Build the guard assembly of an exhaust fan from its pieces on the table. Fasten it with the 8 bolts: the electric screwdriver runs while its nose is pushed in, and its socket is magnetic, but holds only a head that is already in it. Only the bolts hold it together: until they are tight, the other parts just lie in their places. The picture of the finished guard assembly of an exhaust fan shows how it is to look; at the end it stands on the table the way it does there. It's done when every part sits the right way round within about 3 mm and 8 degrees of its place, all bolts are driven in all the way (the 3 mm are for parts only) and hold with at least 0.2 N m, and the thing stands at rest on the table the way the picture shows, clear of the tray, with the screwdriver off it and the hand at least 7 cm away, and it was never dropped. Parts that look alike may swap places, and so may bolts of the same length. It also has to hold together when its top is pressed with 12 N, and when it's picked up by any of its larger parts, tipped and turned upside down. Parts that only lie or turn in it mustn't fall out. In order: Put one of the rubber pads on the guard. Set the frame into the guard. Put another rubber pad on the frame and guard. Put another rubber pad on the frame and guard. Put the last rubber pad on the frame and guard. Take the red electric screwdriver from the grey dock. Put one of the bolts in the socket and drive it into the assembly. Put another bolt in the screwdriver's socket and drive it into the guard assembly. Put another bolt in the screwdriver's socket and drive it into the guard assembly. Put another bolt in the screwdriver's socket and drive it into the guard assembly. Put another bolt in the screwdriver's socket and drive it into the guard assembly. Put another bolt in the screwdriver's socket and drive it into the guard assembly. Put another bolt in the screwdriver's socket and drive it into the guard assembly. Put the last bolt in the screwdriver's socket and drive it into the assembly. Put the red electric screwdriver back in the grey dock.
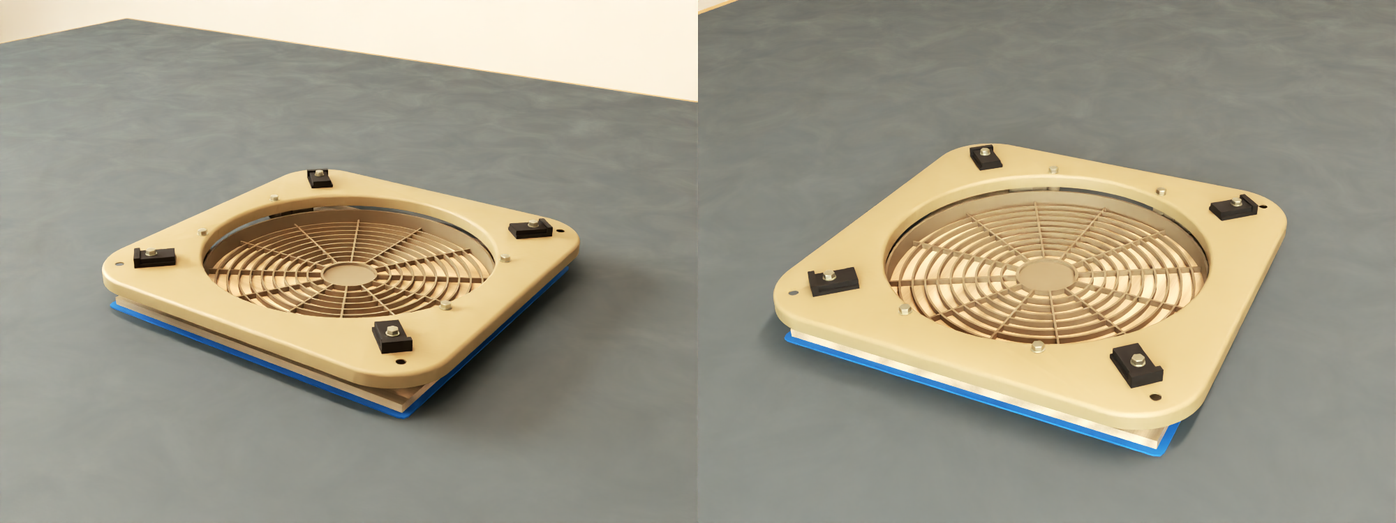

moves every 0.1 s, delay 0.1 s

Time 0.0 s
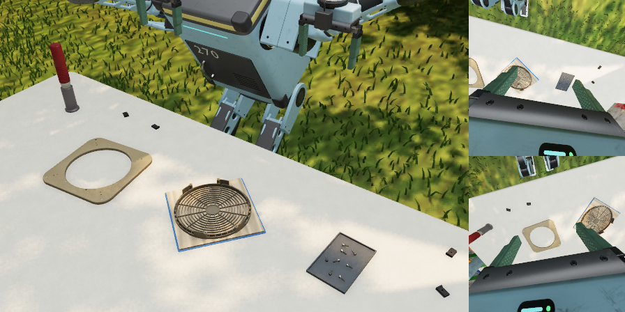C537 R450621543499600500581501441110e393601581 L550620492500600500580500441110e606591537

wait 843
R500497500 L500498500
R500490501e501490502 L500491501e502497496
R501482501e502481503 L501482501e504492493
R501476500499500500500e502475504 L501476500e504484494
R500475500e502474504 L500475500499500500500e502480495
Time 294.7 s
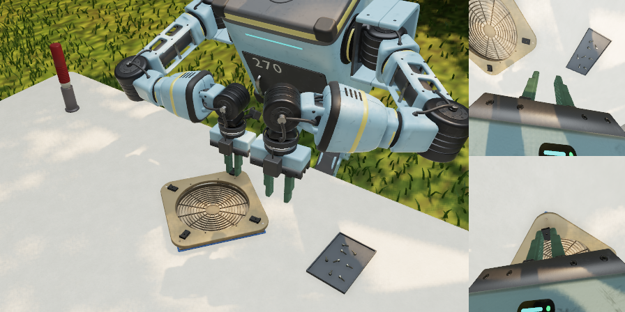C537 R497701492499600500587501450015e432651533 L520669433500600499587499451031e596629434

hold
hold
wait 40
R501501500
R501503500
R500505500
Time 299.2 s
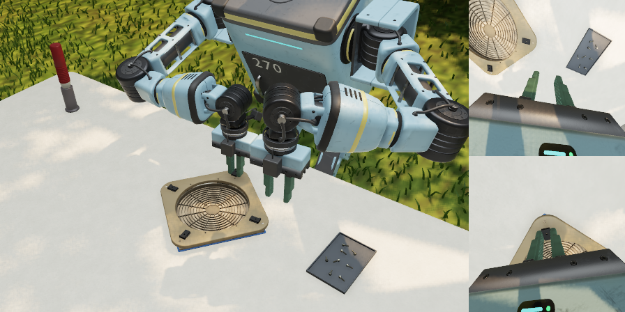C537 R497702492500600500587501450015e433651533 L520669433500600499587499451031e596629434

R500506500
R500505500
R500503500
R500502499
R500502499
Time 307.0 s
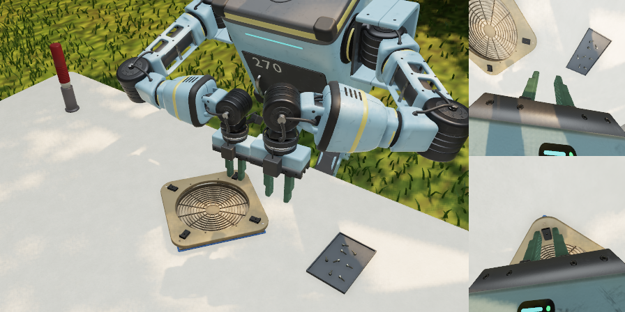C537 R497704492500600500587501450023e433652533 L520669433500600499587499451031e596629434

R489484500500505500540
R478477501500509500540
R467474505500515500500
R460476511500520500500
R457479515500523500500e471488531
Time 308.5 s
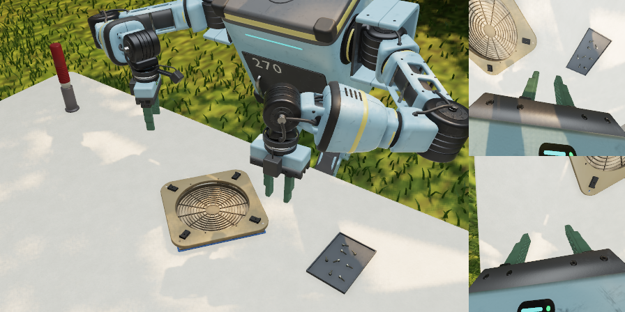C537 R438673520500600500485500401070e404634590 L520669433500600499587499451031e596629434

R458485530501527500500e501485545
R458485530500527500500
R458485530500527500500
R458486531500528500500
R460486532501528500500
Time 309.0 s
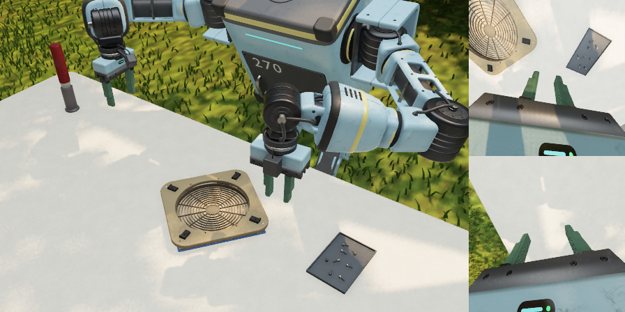C537 R414665537500600500437500422070e406627614 L520669433500600499587499451031e596629434

R460486532501527501500
R460486531500527501500
R460486532500528500500
R459486532500528500500
R459487532501527501500
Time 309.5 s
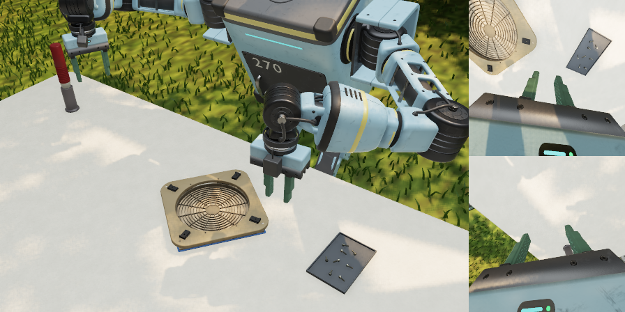C537 R392657555501600500406501465070e411623627 L520669433500600499587499451031e596629434

R459489533501527501500
R461490534500528501500
R463489536500528500500
R464489537501527500500
R464489537501527501500
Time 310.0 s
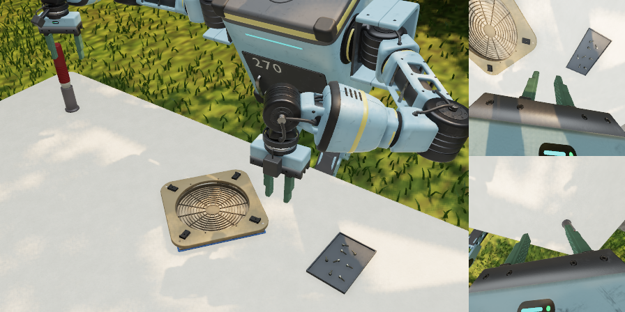C537 R371651574501600500402501518070e414621632 L520669433500600499587499451031e596629434

R468491537500526501500
R474492537500524501500
R483495531501518501500
R491498523501511500500
R497500512500505500500
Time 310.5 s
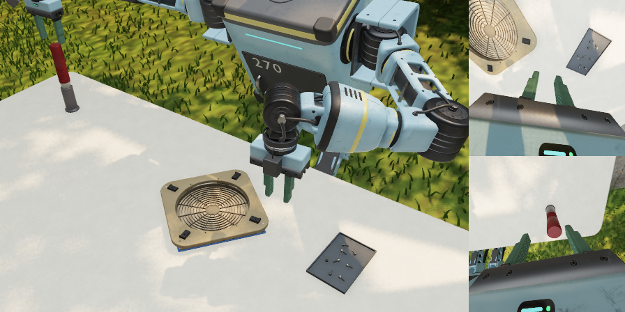C537 R358647593500600500418500557070e416620635 L520669433500600499587499451031e596629434

R499501504
hold
R500500500
hold
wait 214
R500503500
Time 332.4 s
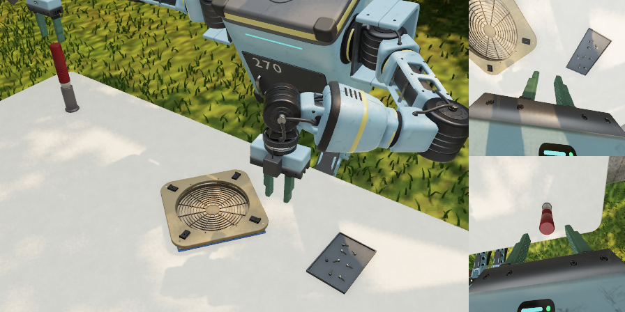C537 R357647595500600500419500559070e416620635 L520669433500600499587499451031e596629434

R501508500
R501515501
R500522501
R499528500
R499531500
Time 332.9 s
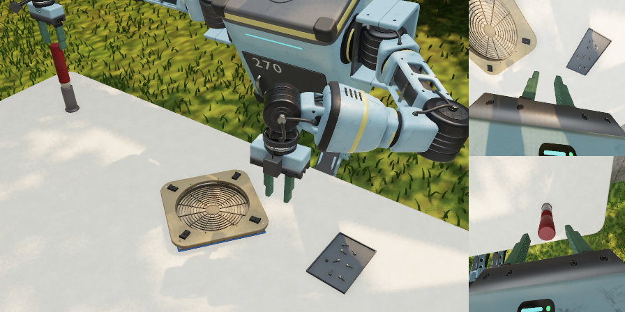C537 R357656595500600500419500559070e418620638 L520669433500600499587499451031e596629434

R499530500e503503505
R499527500 Le501497500
R499523500
R500517500500501501500e501502502
R501512499
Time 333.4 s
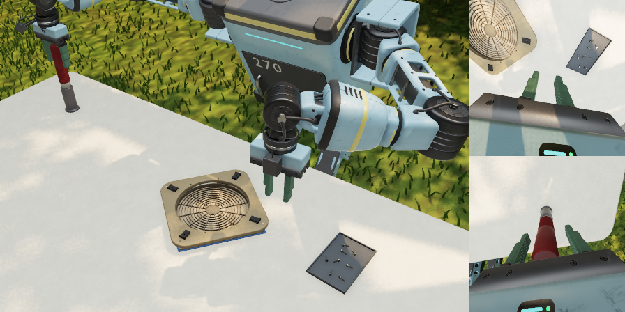C537 R357670595500600500420500559070e419620640 L520670433500600499587499451031e596629434

R501506499
hold
hold
R500500500500500500460
R500500500500500500460
R500500500500500500460
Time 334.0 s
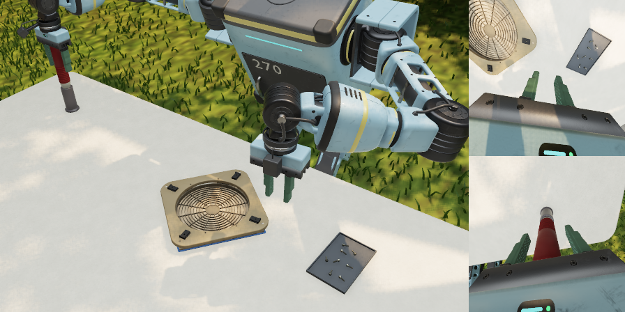C537 R357672595500600500420500560061e419621640 L520669433500600499587499451031e596629434

R500500500500500500460
R500500500500500500460
hold
hold
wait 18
Re500495500
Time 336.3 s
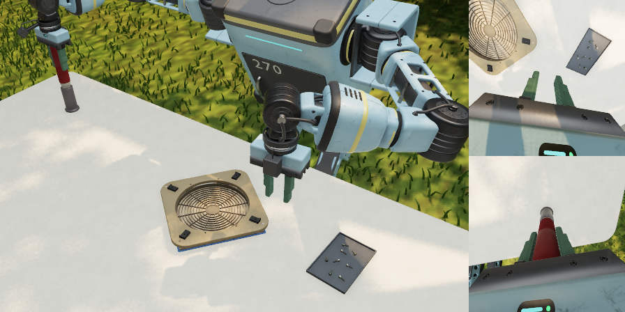C537 R357672595500600500420500560035e419621640 L520669433500600499587499451031e596629434

hold
Re500493499
hold
Re500494499
hold
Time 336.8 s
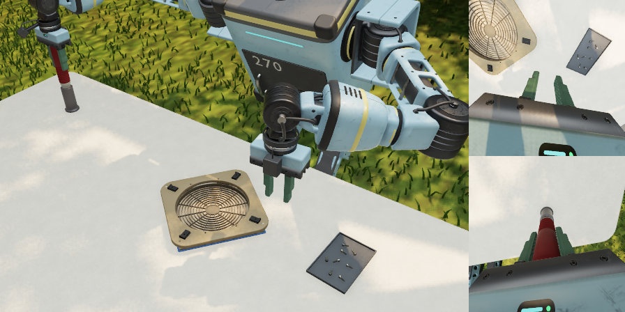C537 R357672595500600500420500560035e419618640 L520670433500600499587499451031e596627434

Re500492499
Le499504499
Re501490498
Re501485498
Re500481497
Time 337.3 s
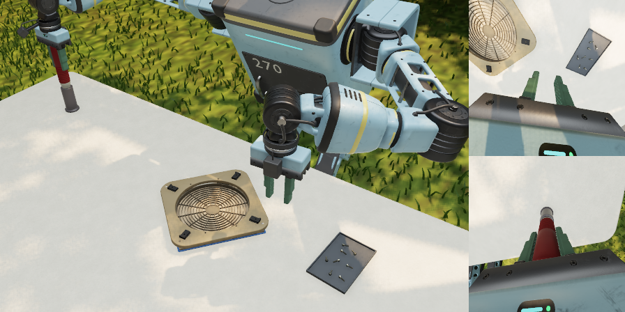C537 R357672595500600500420500560035e420614640 L520669433500600499587499451031e596628434

Re500486497
Re500488497
Re500486496
Re500485495
Re501484494
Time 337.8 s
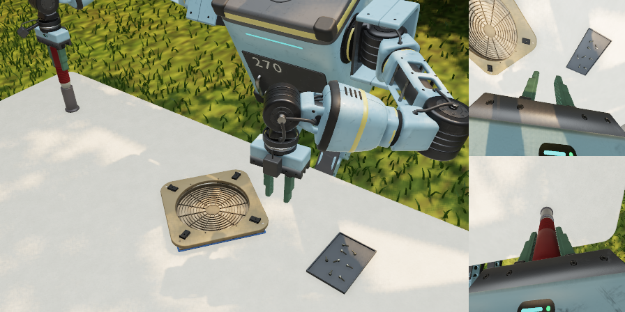C537 R357672595500600500420500560035e420606638 L520669433500600499587499451031e596628434

Re501482493
Re500481492
Re500481491
Re500481489
Re500481488
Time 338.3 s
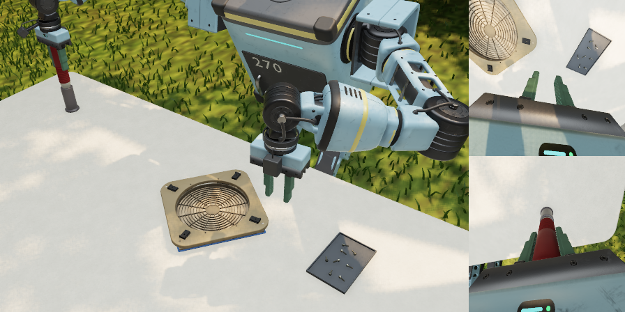C537 R357672595500600500420500560035e421595634 L520669433500600499587499451031e596628434

Re500482487
Re500483485
R500500500e500484485
R500495500
R500487500
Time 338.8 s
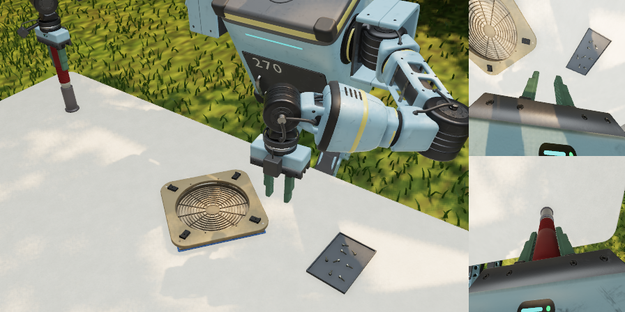C537 R357672595500600500420500560035e421587627 L520669433500600499587499451031e596628434

R500473500
R500461501e509483498
R500455501
R500455500
R500456500
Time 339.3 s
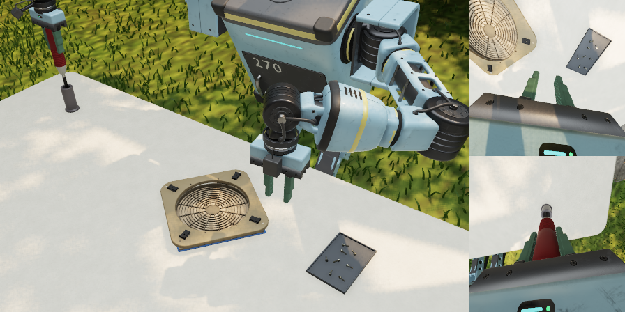C537 R357653595500600500420500560035e425579626 L520669433500600499587499451031e596628434

R500458499
R501466499
R501477499
R500488500
hold
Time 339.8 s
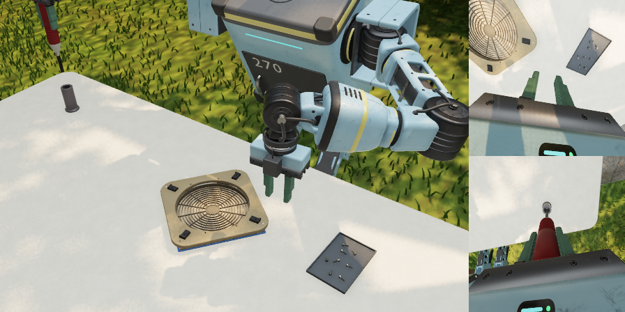C537 R357637595500600500420500560035e428575625 L520669433500600499587499451031e596628434

R500499500
hold
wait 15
B500503500
B500510500
B500517500
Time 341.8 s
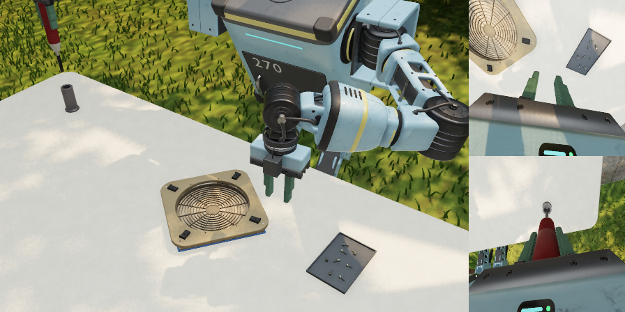C537 R358638594500600500420500560035e429575624 L521669432500600499587499451031e597628433

R503496498 B500523500
B500528500
B501531500
B501532499
B500532499
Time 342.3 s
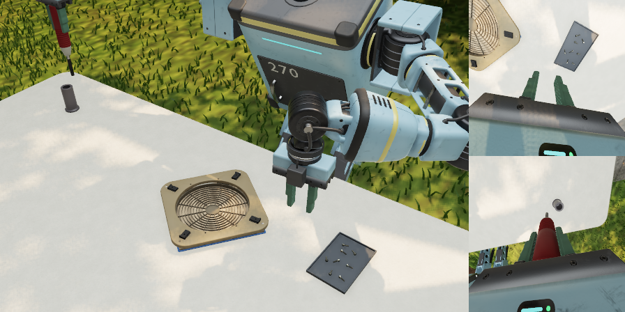C537 R371637585500600500420500560035e442575615 L534669423500600499587499450031e610628424

B500530500
B500526500
B500521500
B500515500
B500508500
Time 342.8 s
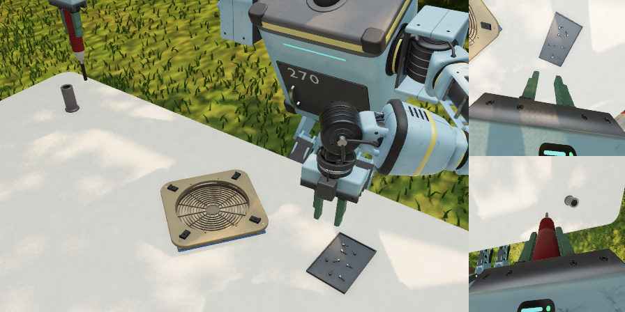C537 R382637577500600500420500560035e453575607 L545670415500600499587499450031e620628416

hold
hold
hold
hold
hold
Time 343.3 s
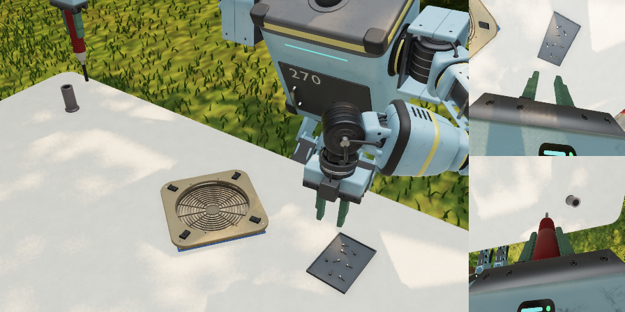C537 R382637577500600500420500560035e453575607 L545669415500600499587499450031e621628415

hold
hold
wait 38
L501500500500499500479
L502502500500495500500
L504506501500490500500
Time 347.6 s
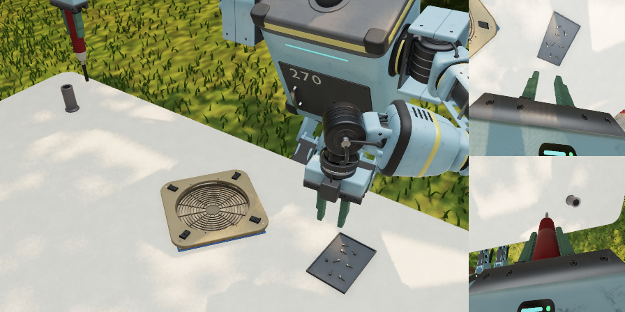C537 R382637577500600500420500560035e453575607 L545669415500600499588499452021e621628415

L507510502500483500500
L510513502500476500500
L511516502500471500500
L511518502500469500500
L511520503500469500500
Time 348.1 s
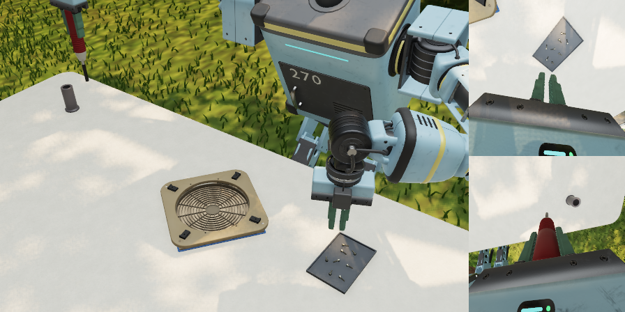C537 R382637577500600500420500560035e453575607 L550676416501600499600499492010e626632416

L512520503500469500500e513506503
L512521504501469501500
L511522504500469501500
L511524503500469500500
L511525502500469500500
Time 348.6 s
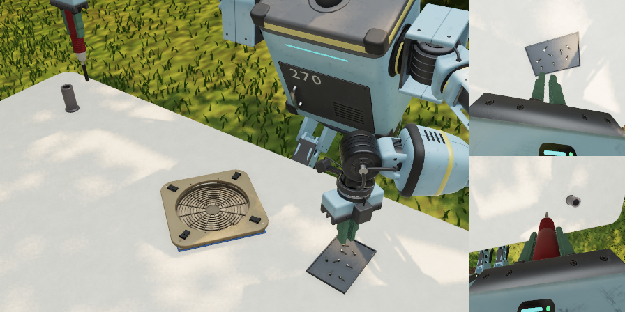C537 R382637577500600500420500560035e453575607 L556688418501600500587500549010e633637418

L510527502500471500500
L509527502500474500500e509508504
L508523501500480500500
L505516500500488501500
L502509500500494501500
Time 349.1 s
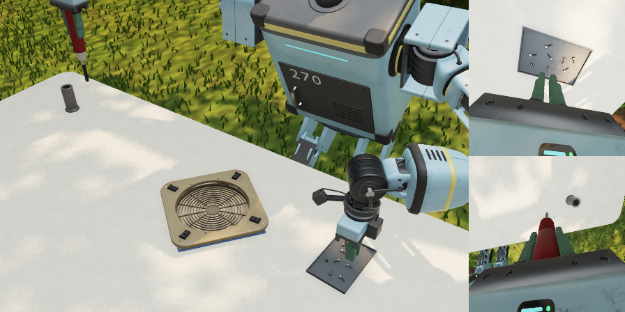C537 R382637577500600500420500560035e453575607 L560702418501600500555500583010e638642421

L501503500500498500500
hold
hold
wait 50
L500501500
L501504500
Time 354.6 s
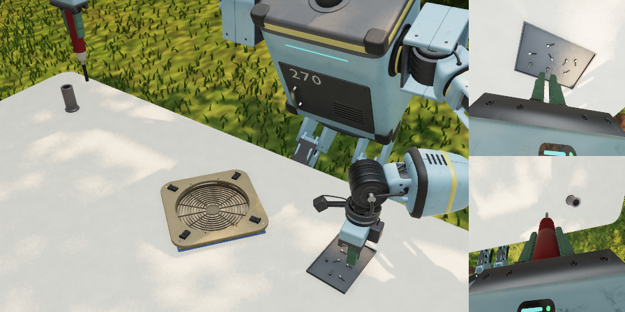C537 R382637577500600500420500560035e453575607 L561703418500600500553500585010e638642421

L502508500
L502511500
L501512500500501500500
L501510500
L501508500
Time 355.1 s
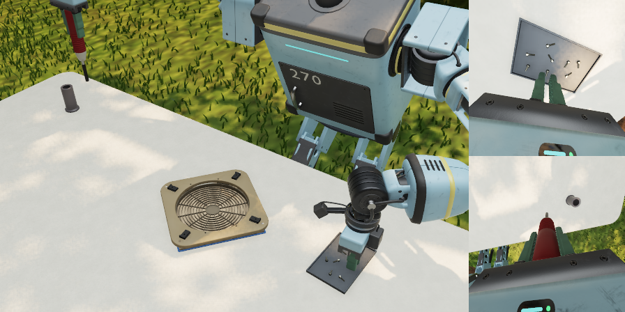C537 R382637577500600500420500560035e453575607 L561709418501600500553500585010e638645421

L500506500
hold
hold
L500500500500500500490
hold
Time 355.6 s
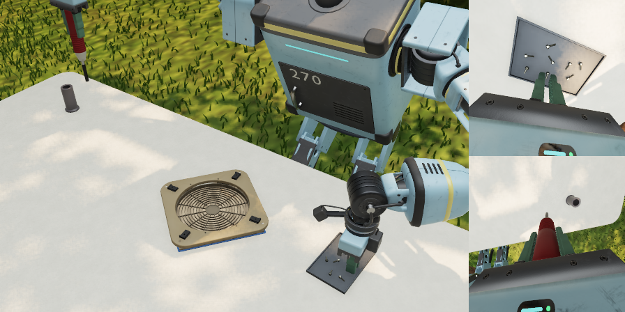C537 R382637577500600500420500560035e453575607 L561710418500600500553500585005e638645422

hold
hold
hold
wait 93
L498495501501500502500
L495488504503500505500
